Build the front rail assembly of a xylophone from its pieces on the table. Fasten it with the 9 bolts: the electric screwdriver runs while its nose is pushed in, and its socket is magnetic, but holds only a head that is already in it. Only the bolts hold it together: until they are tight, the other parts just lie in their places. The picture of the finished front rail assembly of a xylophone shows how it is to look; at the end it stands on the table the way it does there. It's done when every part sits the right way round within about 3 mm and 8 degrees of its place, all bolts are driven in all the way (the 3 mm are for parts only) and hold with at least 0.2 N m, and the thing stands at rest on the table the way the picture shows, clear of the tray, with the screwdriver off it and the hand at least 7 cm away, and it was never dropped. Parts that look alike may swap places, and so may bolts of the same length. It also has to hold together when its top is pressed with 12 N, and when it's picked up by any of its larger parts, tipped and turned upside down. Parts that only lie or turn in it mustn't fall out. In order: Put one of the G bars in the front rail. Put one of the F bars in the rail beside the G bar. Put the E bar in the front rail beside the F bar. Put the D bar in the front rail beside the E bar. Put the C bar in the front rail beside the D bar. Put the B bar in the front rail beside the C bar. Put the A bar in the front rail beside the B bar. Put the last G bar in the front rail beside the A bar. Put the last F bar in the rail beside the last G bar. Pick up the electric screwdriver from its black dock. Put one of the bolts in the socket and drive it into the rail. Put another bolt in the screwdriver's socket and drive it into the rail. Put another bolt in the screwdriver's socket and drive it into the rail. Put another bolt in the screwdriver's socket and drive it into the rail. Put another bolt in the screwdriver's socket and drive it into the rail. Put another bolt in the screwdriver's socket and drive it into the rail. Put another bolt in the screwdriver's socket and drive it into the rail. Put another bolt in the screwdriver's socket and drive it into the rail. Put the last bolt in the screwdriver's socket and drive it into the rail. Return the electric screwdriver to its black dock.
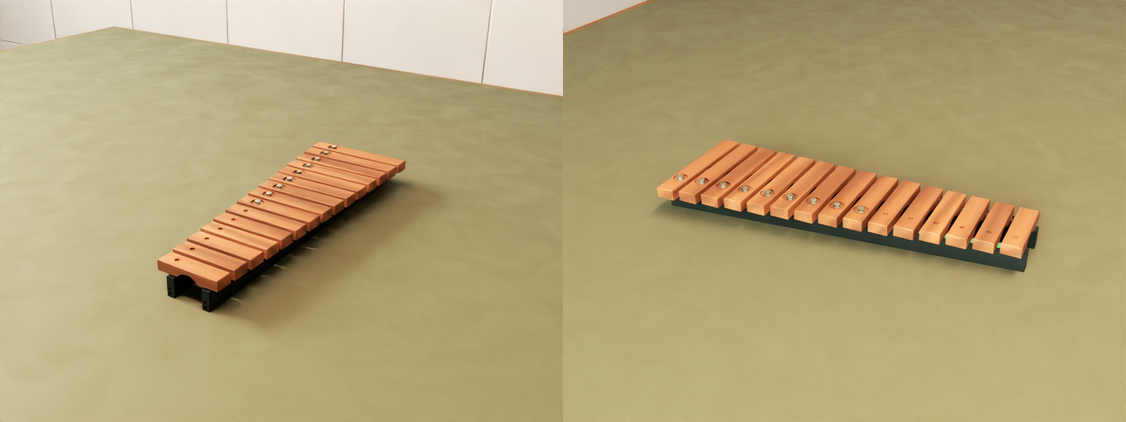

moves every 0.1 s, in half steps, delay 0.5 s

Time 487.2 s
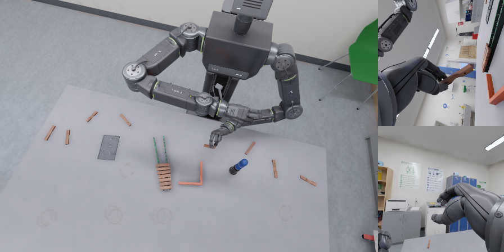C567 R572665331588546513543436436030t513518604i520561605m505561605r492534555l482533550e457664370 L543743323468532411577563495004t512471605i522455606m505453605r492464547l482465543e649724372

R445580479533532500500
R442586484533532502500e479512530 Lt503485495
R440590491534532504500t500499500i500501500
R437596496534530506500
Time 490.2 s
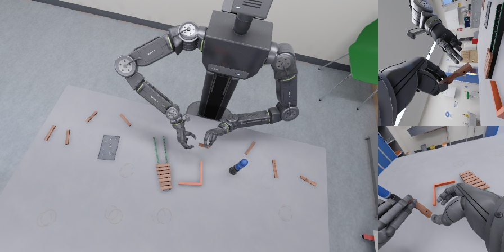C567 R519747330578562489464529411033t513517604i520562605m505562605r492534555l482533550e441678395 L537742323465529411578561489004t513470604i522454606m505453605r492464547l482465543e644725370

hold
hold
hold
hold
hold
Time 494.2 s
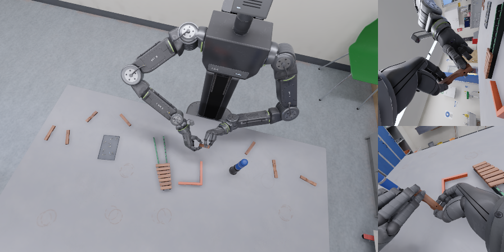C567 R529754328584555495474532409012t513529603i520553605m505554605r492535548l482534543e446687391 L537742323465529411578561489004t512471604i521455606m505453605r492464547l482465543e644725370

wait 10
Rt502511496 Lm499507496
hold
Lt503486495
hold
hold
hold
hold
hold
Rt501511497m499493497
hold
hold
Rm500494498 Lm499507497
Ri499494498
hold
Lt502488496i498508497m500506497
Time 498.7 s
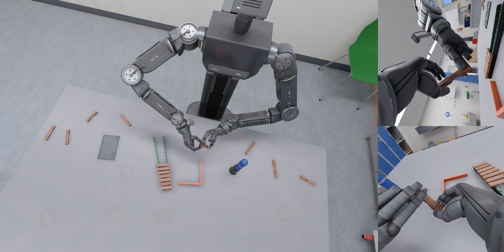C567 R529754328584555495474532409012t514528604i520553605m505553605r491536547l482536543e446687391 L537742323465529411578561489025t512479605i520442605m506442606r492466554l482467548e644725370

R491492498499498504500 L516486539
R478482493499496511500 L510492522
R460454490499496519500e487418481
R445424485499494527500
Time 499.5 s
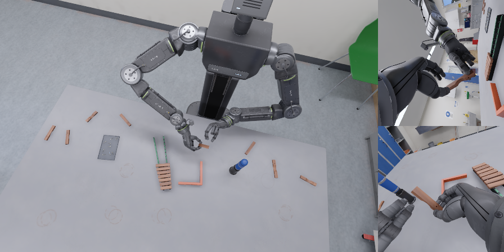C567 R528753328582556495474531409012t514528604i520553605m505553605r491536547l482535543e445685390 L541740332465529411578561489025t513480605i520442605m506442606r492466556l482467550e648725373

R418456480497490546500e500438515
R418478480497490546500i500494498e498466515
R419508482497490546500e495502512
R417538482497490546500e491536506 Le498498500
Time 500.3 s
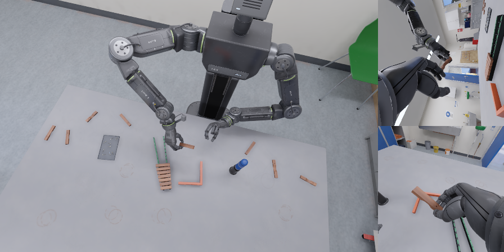C567 R501730321550587499472515405012t514529604i520553605m505553605r491536547l482536543e442652391 L541740332465529411578561489025t513480605i520442605m506442606r492466556l482467550e648725373

R436606485497494536500 Le498490499
R442608490496494532500
R452592492497494528500
R464574495497496521500
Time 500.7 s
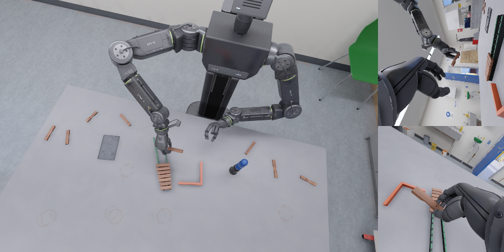C567 R489738318529596500475508404012t514529604i520553605m505553605r491536547l482536543e440659392 L541739332465529411578561489025t513480605i520442605m506442606r492466556l482467550e648725373

R479546497497498513500
R492522500
Rt501512496
Rm500495498
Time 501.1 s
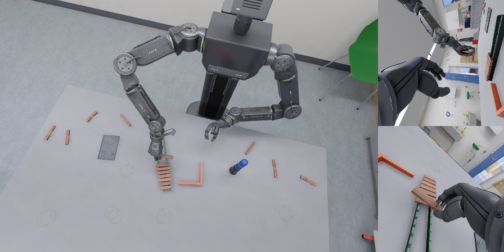C567 R474759314505600500479501402011t514529604i520553605m505553605r491536547l482536543e443669388 L541740332465529411578561489025t513480605i520442605m506442606r492466556l482467550e648725373

hold
hold
hold
Rm499495498
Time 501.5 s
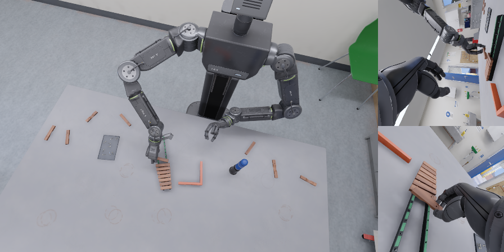C567 R469769313496600499481498402011t514529604i520553605m505553605r491536547l482536543e445676386 L541740332465529411578561489025t513480605i520442605m506442606r492466556l482467550e648725373

hold
hold
hold
hold
hold
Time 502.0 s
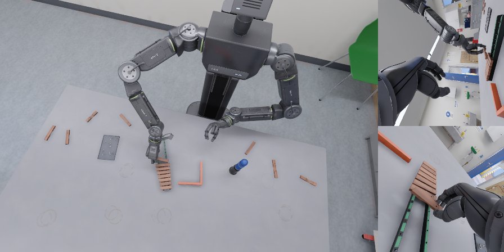C567 R469769313496600498481497402011t514529604i520553605m506553605r491536547l482536543e445676386 L541740332465529411578561489025t513480605i520442605m506442606r492466556l482467550e648725373

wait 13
Rt501513495
hold
R500504502505496503500
R502510500510494506500t500512496
R502512500510494506500e509504487
R502510500i498493498
R501512504502498501500
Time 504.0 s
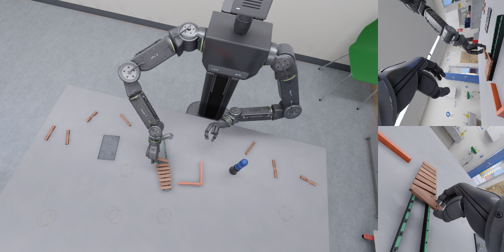C567 R469769313496600498481497402011t514529604i520553605m505553605r491536547l482536543e445676386 L541740332465529411578561489025t513480605i520442605m506442606r492466556l482467550e648725373

R501516504
R505516503i499494498
R512512499
R512506499
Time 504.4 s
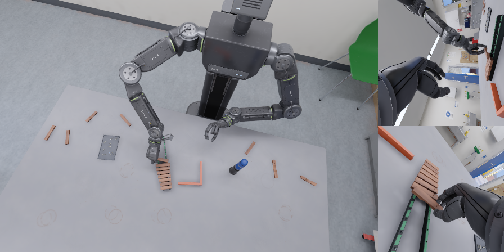C567 R469771313494600502483501401011t514529604i520553605m505553605r491536547l482536543e446676384 L541740332465529411578561489025t513480605i520442605m506442606r492466556l482467550e648725373

hold
hold
hold
hold
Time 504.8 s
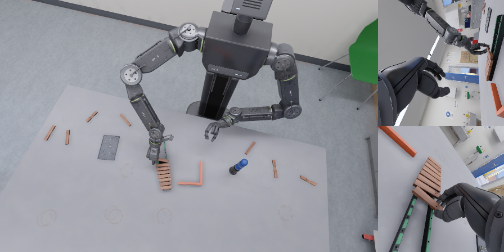C567 R469773314493600503484502401011t514529604i519553605m505553605r491536547l482536543e447678384 L541740332465529411578561489025t513480605i520442605m506442606r492466556l482467550e648725373

hold
hold
hold
hold
hold
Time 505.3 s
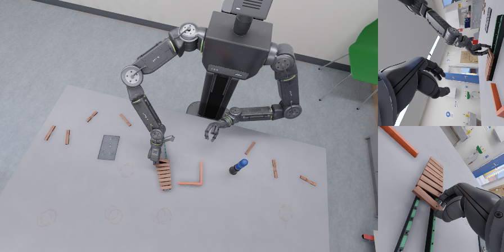C567 R471774313493600503484502401011t514529604i519553605m505553605r491536547l482536543e448679383 L541740332465529411578561489025t513480605i520442605m506442606r492466556l482467550e648725373

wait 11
Rt500508498i500496499m500496499
Rt500502500i500499500m500499500
Rt500499500i500501500m500501500
Rt500499500i500502500m500502500
Rt500498500i500502500m500502500
Ri500502500m500502500
hold
Rt500497500i500500499r500500501l500500501
Ri500499500r500498505l501498504
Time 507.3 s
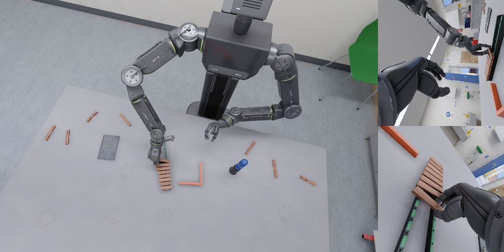C567 R471774313493600503484502401013t513528604i520554605m505554605r491536547l482536543e448679383 L541740332465529411578561489025t513480605i520442605m506442606r492466556l482467550e648725373

R500500502t499497500i501500500r500499504l500499503
R497500503i500501501l501498504
R492500502r501498503l500500502
R488500503500504500500t500499500r501498503
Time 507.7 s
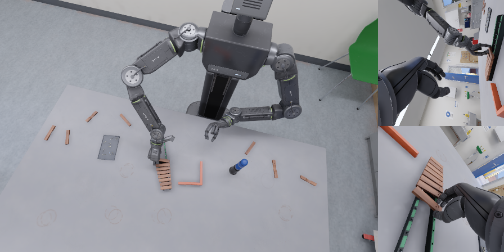C567 R471774313493600503484502401018t513526604i520556605m505556605r491536547l482536543e448679383 L541740332465529411578561489025t513480605i520442605m506442606r492466556l482467550e648725373

R489500505500516498500l500500501
R491500506497528495500r500501502l500499502
R493498506496536493500
R493498506496540493500
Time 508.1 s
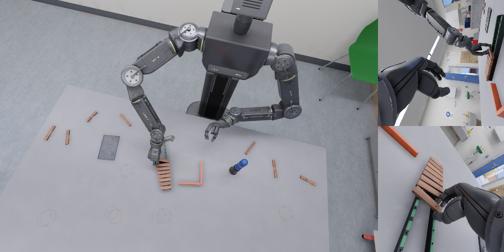C567 R470775313493600503484502401021t513523604i520557605m505557605r491535551l482534547e448679383 L541740332465529411578561489025t513480605i520442605m506442606r492466556l482467550e648725373

R495498503497540495500
R496498501497536495500
R497500495497524497500
R497498488
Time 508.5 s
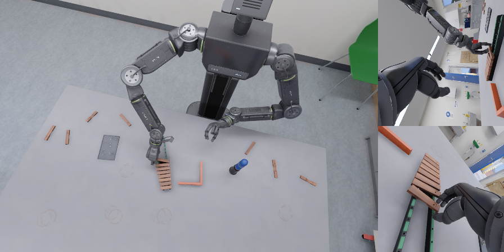C567 R468775314494600503477502403021t513522604i520557606m505557605r492533554l482533548e447680384 L541740332465529411578561489025t513480605i520442605m506442606r492466556l482467550e648725373

R497500482
R499500480
R499500482
R500498485
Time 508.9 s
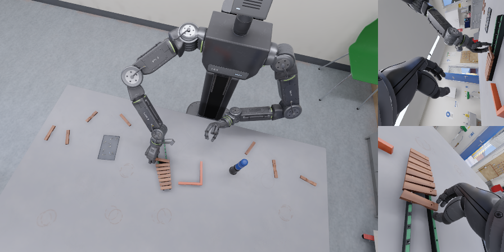C567 R467775314500600501453501412022t513522604i520557606m505557605r492534555l482533550e447683385 L541740332465529411578561489025t513480605i520442605m506442606r492466556l482467550e648725373

R501498489
hold
hold
hold
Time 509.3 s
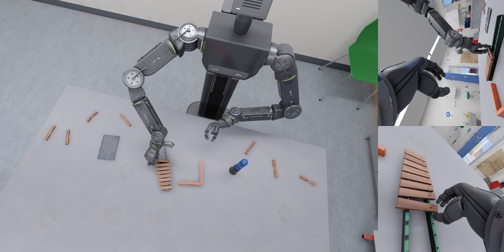C567 R467775311500600501450501413022t513522604i520557606m505557605r492534555l482533550e449684383 L541740332465529411578561489025t512480605i520442605m506442606r492466556l482467550e648725373

hold
hold
hold
hold
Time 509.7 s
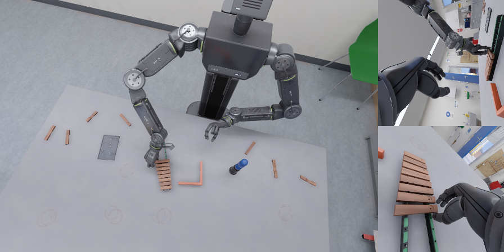C567 R467775309500600501451501413022t513522604i520557606m505557605r492534555l482533550e450684382 L541740332465529411578561489025t513480605i520442605m506442606r492466556l482467550e648725373

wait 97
R500496500 L500498500
R499480502 L497500488504500499500
R497458503e487472505 L491504473507502496500
R494434501493498498500 L484506455513504493500
R490422494486494493500 L478508440518504489500t500501500i500499500
R490432484476490488500 L470510423523506486500
R490450478469486483500t500499500m501501500 L464512414527506485500m500499500
R491464473462484481500 L462514409529506484500
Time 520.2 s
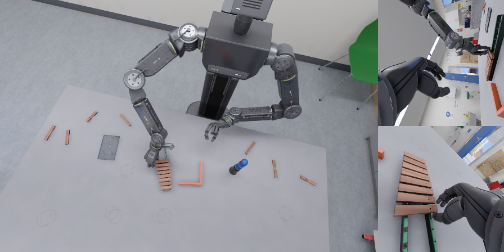C567 R467774309500600501451501413022t513522604i520557606m505557605r492534555l482533550e450684382 L541740332465530411578561489025t513480605i520442605m506442606r492466556l482467550e648725373

R489472474462484481500i500501500 L465514410529506482500t500501500
R487474474462482479500 L467514418530508482500
R487474474462482479500m500501500 L468512425530508482500i500499500m500499500
R488472476463482476500 L470514433530508482500
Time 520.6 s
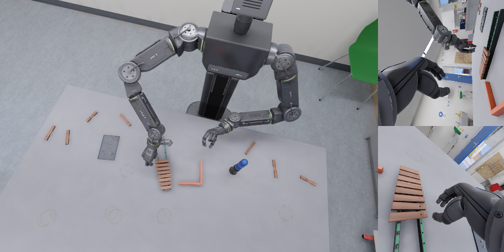C567 R466764308502600496452497412022t513522604i520557606m505557605r492534555l482533550e445678387 L538741324465538414581558493026t512480605i520441605m506442606r492466556l482467550e645724367

R490472478463480476500t500499501 L471514441530508482500t500501500e448408408
R491472480465480476500 L472514454531508484500e437380400
R490474484467480475500t500499500i500501500 L476514461530506482500i500499500e423354402
R488474486468480473500 L482516471530506482500e412348415
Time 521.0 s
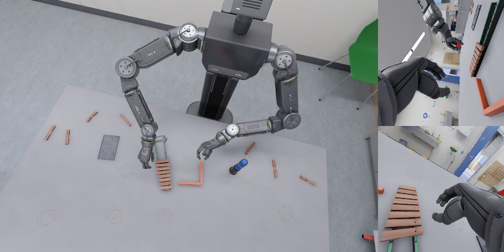C567 R464757302516595474460482410023t513521604i520558606m506557605r492534555l482533550e442680394 L530745307466557425587550499027t512481605i520441605m506441606r492466556l482467550e638717353

R485474491468478473500m500501500 L488516478530506480500t500501500m500499500
R485474500470478473500t500499500 L491518490530506480500
R489470505470478471500i500501500 L492518500530506480500
R495468512472476470500e537550492 L493516514530506480500
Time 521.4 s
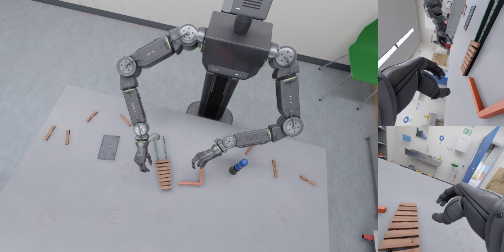C567 R463752297530586459466469411025t512521605i520558606m506558605r492534555l482533550e442688401 L525748297469571436591542502029t512481605i520440605m506440606r492466556l482467550e629703337

R500466516474474470500t500499500m500501500 L494516524530506480500t500501500i500499500m500499500
R504462530476472471500 L495516536530506480500
R507460542478470471500t500498500i500501500m500501500 L497516544530508482500
R510456562480468472500 L499518552530508482500
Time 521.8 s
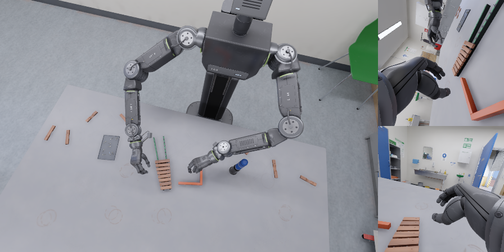C567 R461746294551569449473457414026t512520604i520559606m506559605r492534555l482533550e447702406 L521753293475585453595531505030t512482604i520439605m506439606r492466556l482467550e615680325

R512454578483466473500i500502500m500501500 L500518558530508482500t500501500i500499500
R517450597488464476500 L502518564529506482500
R521446612490464478500t500499500m500502500 L502516565527506483500
R526446619494464483500 L504512557523506486500
